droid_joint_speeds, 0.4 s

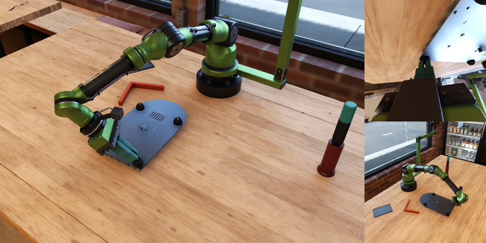R joints -3 69 -30 46 6 130 -12, 509 26 59, -36 52 -77, -83 -56 0, 6. Camera 968 527 720, -63 -45 -63, -58 81 0

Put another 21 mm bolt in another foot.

[0.00, 0.01, 0.00, -0.01, 0.01, 0.00, 0.01, 1.00]
